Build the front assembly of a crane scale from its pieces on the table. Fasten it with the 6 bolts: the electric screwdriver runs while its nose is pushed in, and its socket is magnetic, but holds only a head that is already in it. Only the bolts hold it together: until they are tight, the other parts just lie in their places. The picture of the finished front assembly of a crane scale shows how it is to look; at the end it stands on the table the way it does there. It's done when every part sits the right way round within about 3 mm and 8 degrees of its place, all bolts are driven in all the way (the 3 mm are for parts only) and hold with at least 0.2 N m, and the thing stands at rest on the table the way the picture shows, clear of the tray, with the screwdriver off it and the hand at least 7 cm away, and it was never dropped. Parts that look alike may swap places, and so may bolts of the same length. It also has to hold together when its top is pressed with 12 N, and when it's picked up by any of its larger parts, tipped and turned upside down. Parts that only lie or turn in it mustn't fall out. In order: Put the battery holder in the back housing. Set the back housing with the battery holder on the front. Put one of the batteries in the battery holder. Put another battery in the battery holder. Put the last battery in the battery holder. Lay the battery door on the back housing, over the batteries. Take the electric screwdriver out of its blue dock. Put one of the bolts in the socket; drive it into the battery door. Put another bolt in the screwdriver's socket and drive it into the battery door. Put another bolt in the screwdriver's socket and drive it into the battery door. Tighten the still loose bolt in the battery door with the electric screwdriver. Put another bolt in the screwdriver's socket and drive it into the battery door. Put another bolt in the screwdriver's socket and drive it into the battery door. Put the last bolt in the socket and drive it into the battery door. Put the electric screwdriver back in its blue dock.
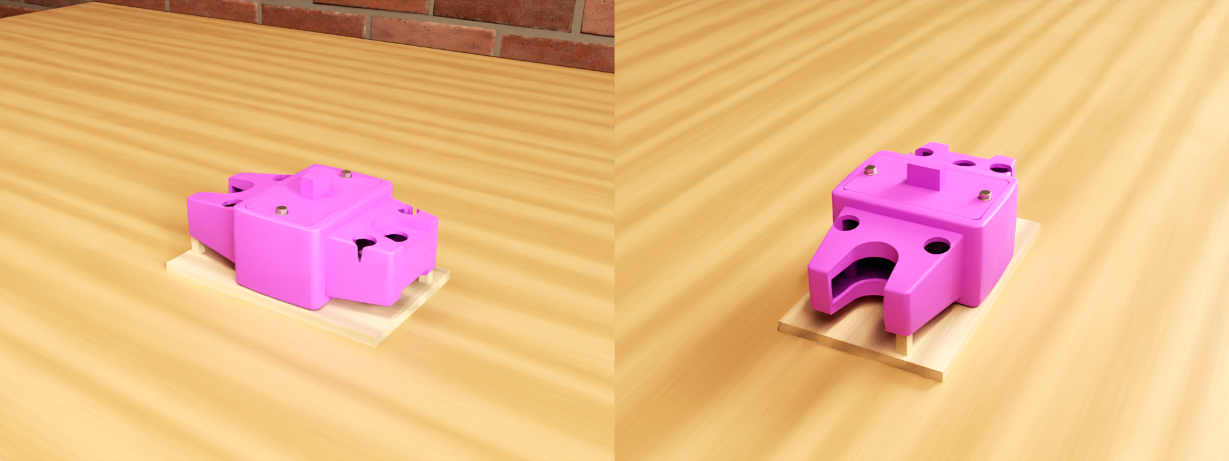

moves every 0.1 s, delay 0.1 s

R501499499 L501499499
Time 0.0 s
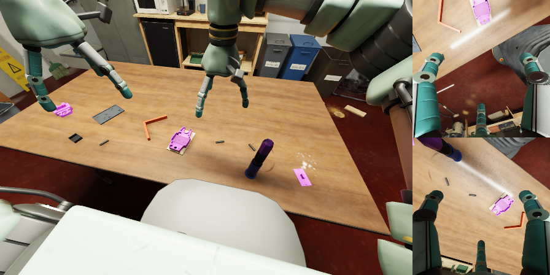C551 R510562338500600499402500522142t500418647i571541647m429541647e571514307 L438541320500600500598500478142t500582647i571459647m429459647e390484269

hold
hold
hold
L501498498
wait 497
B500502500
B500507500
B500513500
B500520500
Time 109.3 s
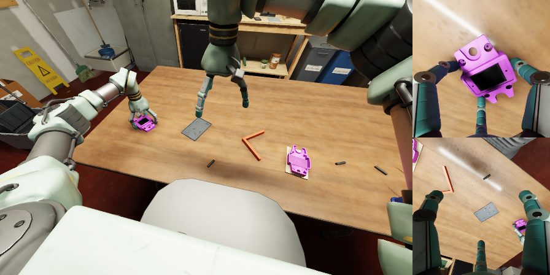C550 R509561337500600499402500521142t500418647i571541647m429541647e571513305 L416632387500600500435499424099t500568647i545474646m454474647e398569318

Li490506500m510506500
Li490506500m511506500
Li501500500m510506500
Lt500485500i497502499m503502499
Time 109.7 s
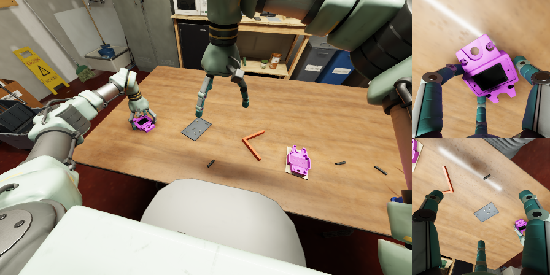C550 R509561337500600499402500521142t500418647i571541647m429541647e571513305 L416632387500600500435499424085t500572647i534480647m465480647e398569318

Lt500479500i490506497m509505497
Lt500472499i478512493m517510493
Lt500476499i475516491m523515491
Lm523516491
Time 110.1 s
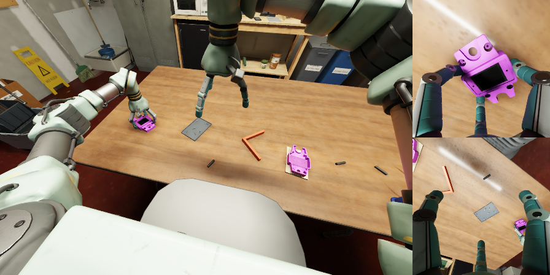C550 R509561337500600499402500521142t500418647i571541647m429541647e571513305 L416632387500600500435499424078t500562646i534478646m467479646e398569318

hold
Li478516492m522515492
Lm521514492
Li478515492m522514492
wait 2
Lm522514492
Li478515492m522513492
Li478514492
L501496498i477514492
L501492498
L501484498m522512492
L501477499i477514492m521512493
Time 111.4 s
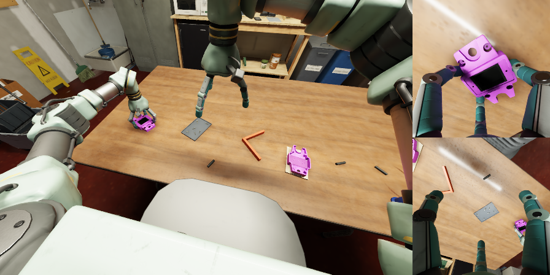C550 R509561337500600499402500521142t500418647i571541647m429541647e571513305 L416631387500600500435499424078t500562646i533477646m467478646e397568318

L501474499
L501476498m522512493
L501484498i477514492
hold
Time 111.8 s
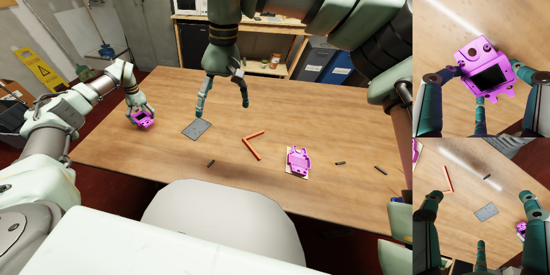C550 R509561337500600499402500521142t500418647i571541647m429541647e571513305 L416622387500600500435500424078t500561646i533477646m467478646e396564319

Lm523512492
Li477513492
Lm523511492
hold
Lt499481500
hold
Li476513492m523511492
Lt499481500
Lt499481500m523510492
Lt499481500i476513492
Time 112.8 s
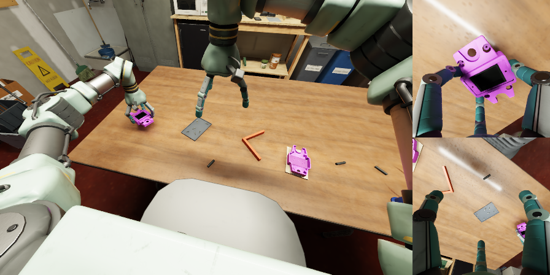C550 R509561337500600499402500521142t500418647i571541647m429541647e571513305 L416622387500600500435499424078t500560646i533476646m467477646e396563319

Lt499482500
Lt499482500i476513492
Lt499482500
Lt499482500
Lt499482500i476513492
Lt499483500m524510493
Lt499483500
Lt499483500
Lt499483500m525510492
Lt499483500
Lt499484500
Lt499484500i475513492
Lt499484500
Lt499484500m525510492
Lt499484499
Lt499485499
Lt499485500i475512491m525510492
Lt499485500
Lt499485500m525509492
Lt499485500
Lt499486500
Lt499486500
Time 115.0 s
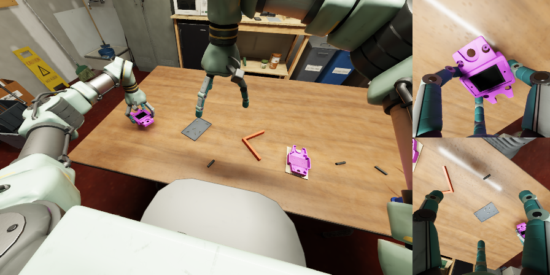C550 R509561337500600499402500521142t500418647i571541647m429541647e571513305 L416622387500600500435499424078t500559646i533474646m468475646e396563319

Lt499486500
Lt499486500
Lt499486500
Lt499486500
Lt499486500
Lt499486500
Lt499486500
Lt499486500
Lt499486500
Lt499486500
Lt499486500
Lt499486500
Lt499486500
Lt499486500
Lt499486500
Lt499486500
Lt499486500
Lt499486500
Lt499486500
Lt499486500
Lt499486500
Lt498486500
Lt498486500
Lt498486500
Lt498486500
Lt498486500
Lt498486500
Lt498486500
Lt498486500
Lt498486500
Lt498486500
Lt498486500
Lt498486500
Lt498486500
Lt498486500
Lt498486500
Lt498486500
Lt498486500
Lt498486500
Lt498486500
Lt498486500
Lt498486500
Lt498486500
Lt498486500
Lt498486500
Lt498486500
Lt498486500
Lt498486500
Lt498486500
Lt498486500
Lt498486500
Lt498486500
Lt498486500
Lt498486500
Lt498486500
Lt498486500
Lt498486500
Lt498486500
Lt498486500
Lt498486500
Lt498486500
Lt498486500
Lt498486500
Lt498486500
Lt498486500
Lt498486500
Lt498486500
Lt498486500
Lt498486500
Lt498486500
Lt498486500
Lt498486500
Lt498486500
L501496499t498486500
L501490499t498486500
L501483499t498486500
L501476499t498486500
L501474499t498486500
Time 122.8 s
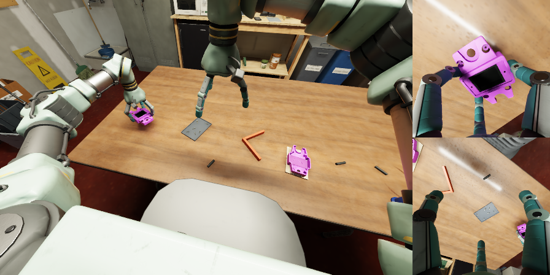C550 R509561337500600499402500521142t500418647i571541647m429541647e571513305 L416618387500600500435499424078t500559646i533474646m468475646e396562319

L501476498t498486500
L500482498t498486500
Lt498486500
Lt498486500
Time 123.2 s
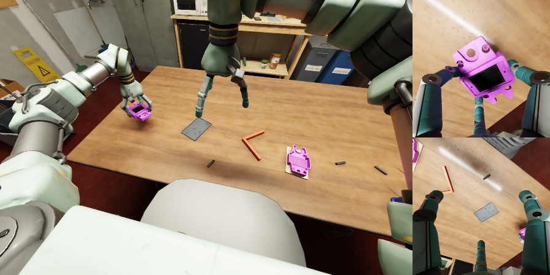C550 R509561337500600499402500521142t500418647i571541647m429541647e571513305 L416611387500600500435499424078t500559646i533474646m468475646e396557319

Lt498486500
Lt498486500
Lt498486500
Lt498486500
Lt498486500
Lt498486500
Lt498486500 B500498500
Lt498486500 B500492500
Lt498486500 B500484500
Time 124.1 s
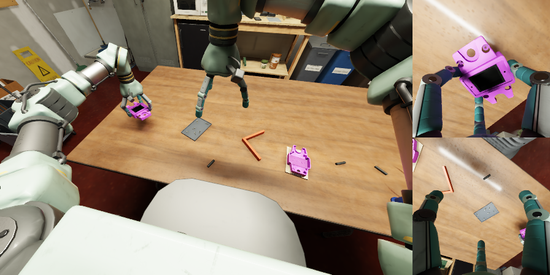C550 R509561337500600499402500521142t500418647i571541647m429541647e571513305 L416611387500600500435499424078t500559646i533474646m468475646e396557319

Lt498486500 B500476500
Lt498486500 B500468499
Lt498486500 B499461499
Lt498486500 B499455499
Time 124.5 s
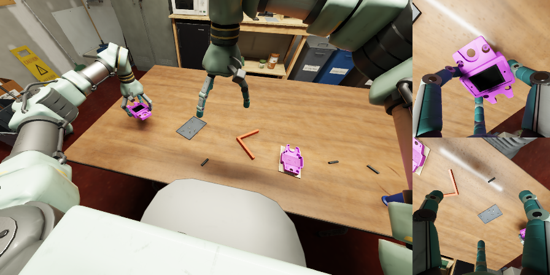C551 R511563337500600499402500522142t500418647i571541647m429541647e573515304 L419612388500600500434500425078t500559646i533474646m468475646e398558321

Lt498486500 B499449499
Lt498486500 B500443499
Lt498486500 B500439499
Lt498486500 B499435499
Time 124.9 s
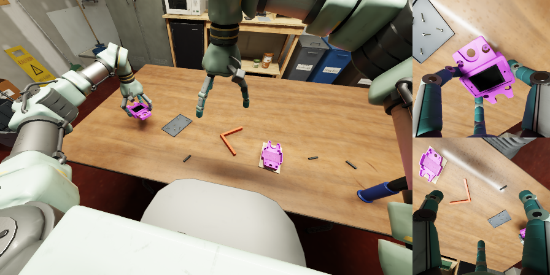C551 R513563337500600499402500522142t500418647i571541647m429541647e575515305 L421613388500600500434500425078t500559646i533474646m468475646e400559321

Lt498486500 B499431499
Lt498486500 B499429499
Lt498486500 B499428498
Lt498486500 B499427498
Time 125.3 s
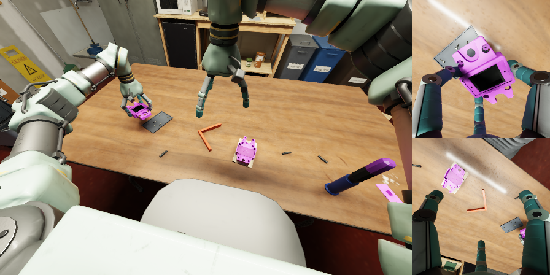C550 R519559332500600499402500521142t500418647i571541647m429541647e585511299 L427608383500600500434499425078t500559646i533474646m468475646e410555314

Lt498486500 B500427499
Lt498486500 B500428499
Lt498486500 B499429498
Lt498486500 B499432498
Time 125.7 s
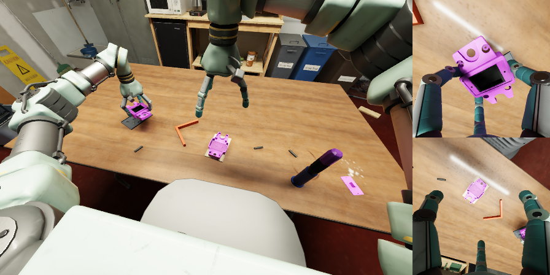C551 R515562334500600499402500522142t500418647i571541647m429541647e577514302 L423611385500600500434499425078t500559646i533474646m468475646e402558318

Lt498486500 B499436499
Lt498486500 B499441499
Lt498486500 B500445499
Lt498486500 B500451499
